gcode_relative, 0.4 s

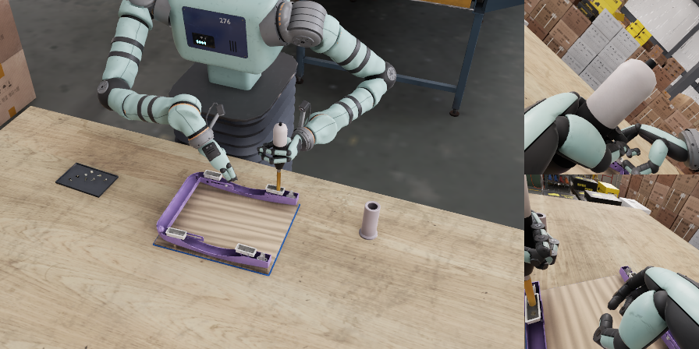R 407 185 137, -36 28 -89, 73 68 -8, 2, tips 15 29 91, 15 51 92, 5 36 62. L 350 239 189, 50 -87 2, -87 -50 4, 0, tips 13 -31 102, 17 -37 103, 4 -35 101. Base. Camera 1477 688 1132, -71 -28 -64, -37 93 1

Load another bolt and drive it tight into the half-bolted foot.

T1 G91 G1 X0.0 Y0.0 Z0.0 A0.0 B0.0 C0.0 S2.4
T2 M100 (thumb) -1.1 0.5 0.8
